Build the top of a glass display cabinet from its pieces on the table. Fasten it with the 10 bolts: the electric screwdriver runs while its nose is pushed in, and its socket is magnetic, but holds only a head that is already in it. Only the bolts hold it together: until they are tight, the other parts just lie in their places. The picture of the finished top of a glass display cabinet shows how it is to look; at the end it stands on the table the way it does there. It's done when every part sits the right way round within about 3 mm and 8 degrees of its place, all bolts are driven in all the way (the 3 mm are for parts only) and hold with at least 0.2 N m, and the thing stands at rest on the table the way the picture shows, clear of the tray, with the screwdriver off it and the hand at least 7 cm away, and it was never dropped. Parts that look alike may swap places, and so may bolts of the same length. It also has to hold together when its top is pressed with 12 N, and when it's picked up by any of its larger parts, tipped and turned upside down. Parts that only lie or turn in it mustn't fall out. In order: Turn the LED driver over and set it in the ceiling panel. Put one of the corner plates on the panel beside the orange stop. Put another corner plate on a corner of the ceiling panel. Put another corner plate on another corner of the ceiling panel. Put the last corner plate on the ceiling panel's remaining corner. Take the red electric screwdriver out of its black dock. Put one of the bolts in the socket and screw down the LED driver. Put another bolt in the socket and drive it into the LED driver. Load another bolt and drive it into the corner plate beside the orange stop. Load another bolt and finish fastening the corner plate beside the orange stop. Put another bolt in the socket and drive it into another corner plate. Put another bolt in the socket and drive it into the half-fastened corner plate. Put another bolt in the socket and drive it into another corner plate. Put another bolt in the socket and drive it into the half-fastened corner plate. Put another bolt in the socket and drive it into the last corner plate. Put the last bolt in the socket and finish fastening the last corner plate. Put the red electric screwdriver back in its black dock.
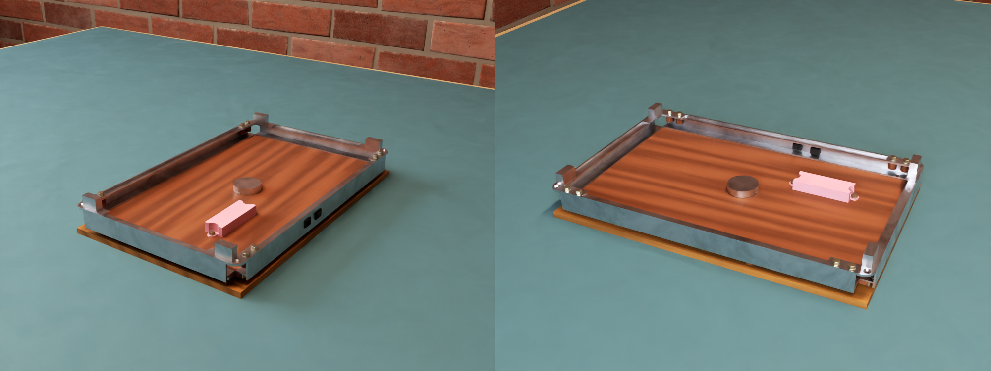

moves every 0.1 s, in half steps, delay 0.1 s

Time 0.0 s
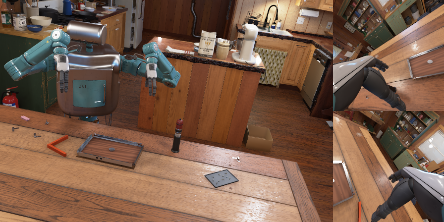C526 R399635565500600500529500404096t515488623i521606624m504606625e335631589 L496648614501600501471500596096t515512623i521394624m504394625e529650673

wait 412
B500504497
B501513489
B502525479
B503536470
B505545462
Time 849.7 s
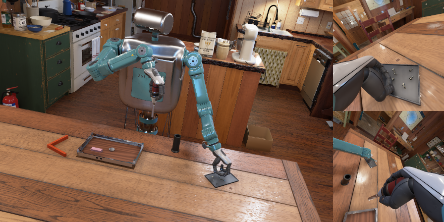C526 R505641576494600500571504429025t516525624i524566625m507566624e428627608 L599726544490595469407501536000t517461606i519447607m507456567e584682643

L505488517m500500502
L501490507m500500502
Ri497487496
Lm500500502
Lm500500502
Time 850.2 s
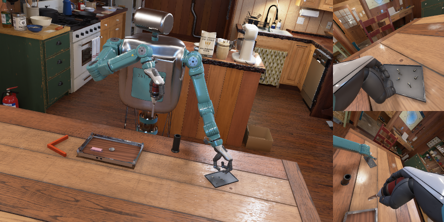C526 R505641576494600500571504429025t516525624i524566625m507566624e428627608 L599723547488595470407499536002t517466607i518440608m507457572e585682645

hold
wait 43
Ri499487496
hold
hold
hold
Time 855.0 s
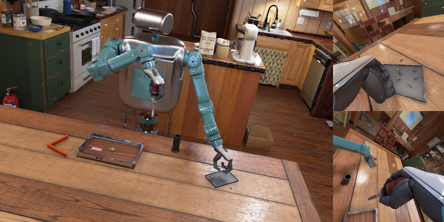C526 R505641576494600500571504429025t516525624i524566625m506566624e428627608 L599723547488595470407499536003t517466607i518440608m507457574e585682645

hold
L499500499499502501500
L499502496499506501500
L499504493500510500500
L498506491500510500500
L498506491500510500500
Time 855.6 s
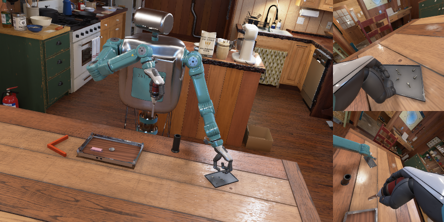C526 R505641576494600500571504429025t516525624i524566625m506566624e428627608 L599724545486594470409499541003t517466607i518440608m507457574e586681644

L498508491500510500500
L499508490500510500500
L499506490500510500500
L499506493500508500500
L497506494500506500500
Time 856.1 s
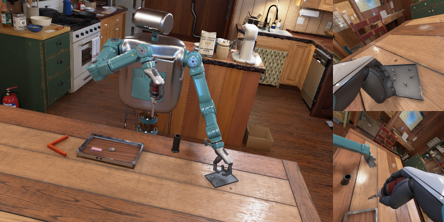C526 R505641576494600500571504429025t516525624i524566625m506566624e428627608 L599726543483595472413499549003t517466607i518440608m507457574e588680643

L499506496500504500500
L499506496500504500500
L500508497
hold
L500504500
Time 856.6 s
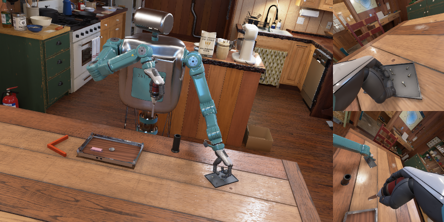C526 R505641576494600500571504429025t516525624i524566625m506566624e428627608 L598727542482595473414499552003t517466607i518440608m507457574e588680643

L500504500
L500504500
L500504500
L499504501
L499504501
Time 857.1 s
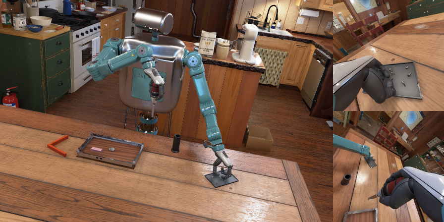C526 R505641576494600500571504429025t516525624i524566625m506566624e428627608 L598728542482594472414499552003t517466607i518440608m507457574e588680642

L500500500
hold
hold
Li500501499
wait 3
Li500500501
L499502501
L499506501
Lt501500500
Ri497487496
hold
Rt504533487
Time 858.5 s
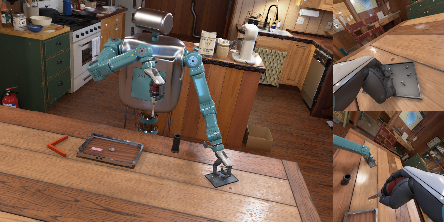C526 R505641577494600500571504429025t516525624i524566625m506566624e428627608 L598728542483594472414499552002t518466606i518441608m507457574e587680643

Li500499500
Lt499498500i500503500
Lt499496500i500505500
hold
Rt502534487 Lt500497500i501505500
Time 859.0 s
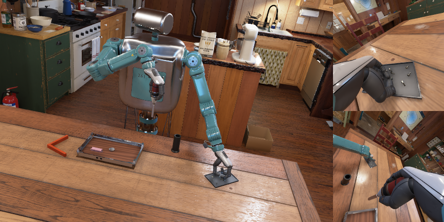C526 R505641577494600500571504429025t517525624i523566625m506565624e428627608 L598729542483594472414499552000t518463606i519444608m507457574e587680643

Li501505500
hold
Lt500497500i500502500
Lt500500499
Lt500499499i500502499m500500498
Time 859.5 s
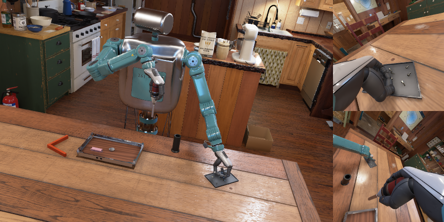C526 R505641577494600500571504429025t516525624i523566625m506565624e428627608 L598728542482594472414499552000t518461606i519448608m507457574e587680643

Lt500498498i500503497m500500497
Lt501496498i501504497m500500497
Lm500500497
Lt500495498i501505498m500500497
Ri498487496 L500502500t500495498m500500497
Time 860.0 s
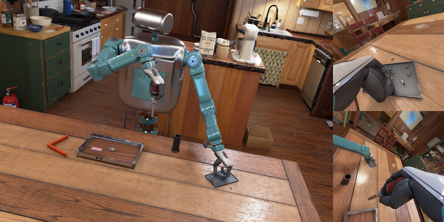C526 R505641577494600500571504429025t516525624i523566625m506565624e428627608 L598729542483594472414499552000t518461605i520449607m507456570e587680642

L500500500m500500497
L500496500m500500497
L500492500i501505497m500500497
L500486500m500500497
L500484500m500499498
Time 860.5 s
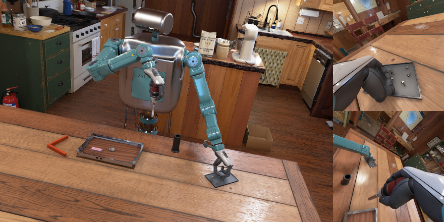C526 R505641576494600500571504429025t516525624i523566625m506565624e428627608 L598728542482595473414499552000t518461606i520449608m507456565e588680642

L500486500m500499498
Rt502533487 L500492500
hold
L500498500
hold
hold
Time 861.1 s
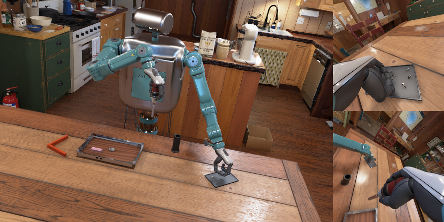C526 R505641576494600500571504429025t516525624i523566625m506565624e428627608 L598725542482595473414499552000t518461606i520449608m507455563e588680643

hold
hold
hold
Rt501533487
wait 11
Rm499487494
Rt503533487
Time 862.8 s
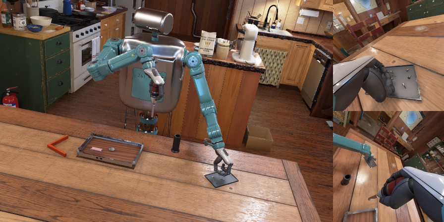C526 R505641576494600500571504429025t515525624i523566625m506566624e428627608 L598725542482595472414499552000t518461606i520449608m507455563e588680643

hold
Ri499488496
hold
Rt502533487
hold
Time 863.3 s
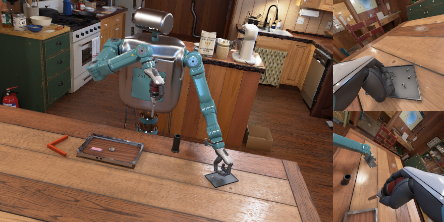C526 R505641576494600500571504429025t515525624i524566625m506565624e428627608 L598725542482595472414499552000t518461606i520449608m507455563e588680643

hold
Lt501495498
hold
hold
hold
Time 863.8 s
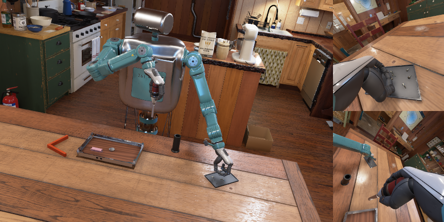C526 R505641576494600500571504429025t515525624i524566625m506565624e428627608 L598725542482595472414499552000t518461606i520449608m507455563e588680643

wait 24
R504502504496504493500 L494486503500504503500
R508510512491508481500 L487464504500506506500
R511516515490510477500 L471450507499512514500
R511516509490510477500 L454446512499518520500
R510520502492508483500 L441448518500526527500
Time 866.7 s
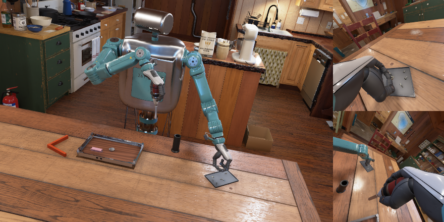C526 R508644578509599493565489425025t515525624i524566625m506565624e425635610 L592716544472592474419492559000t518461606i520449608m507455563e591679645

R511524498496504490500 L431452525501532534500
R509520495 L424454529501536540500
L422456530501538543500
L419460530499542544500
L419464533499544547500
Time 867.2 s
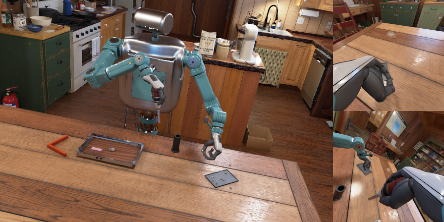C526 R510648577513599492564485424025t515525624i524566625m506565624e424639611 L571703551436576489449469580000t518461606i520449608m507455563e595677648

Rt503534487 L419470533502546550500
L415474534502548552500
L412476534501550555500
L410480535500552557500
L410480535500554557500
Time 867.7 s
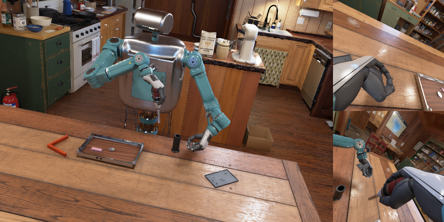C526 R510648578513599491564485424025t515525624i524566625m506565624e424639611 L550696561412544520499457590000t518461606i520449608m507455563e593678646

L409480536501554558500
L412478534501552555500
L415480534502548552500
Ri497487497 L419482530500544548500
L424484526501540543500
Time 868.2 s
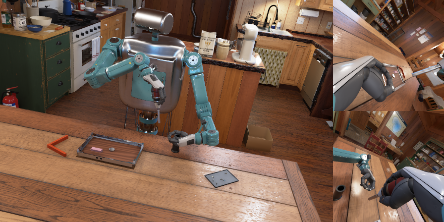C526 R510648577513599491564485424025t515525624i524566625m506565624e424639611 L527688572420500561558472576000t518461606i520449608m507455563e580680634

Ri498487496 L432486521502534536500
L444486518501528528500
L464490514500518518500
L484494506t501495497
L497500500500502500500
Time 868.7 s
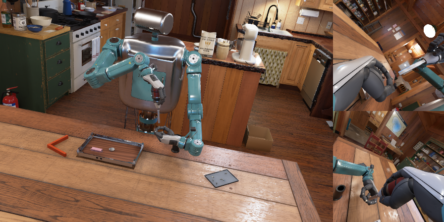C526 R510648577513599491564485424025t515525624i524566625m505565624e424639611 L514684577441480578580490559000t518461606i520449608m507455563e565678623

hold
L500500500500500500500
hold
L501500501
hold
hold
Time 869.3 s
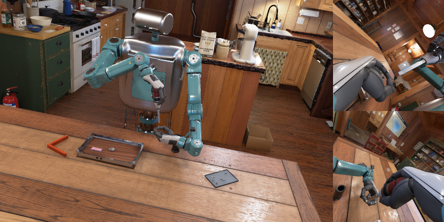C526 R510648578513599491564485424025t515525624i524566625m505565624e424639611 L514684577441480578581490558000t518461606i520449608m507455563e565678623

hold
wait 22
Rm501488495
hold
hold
Ri497487496
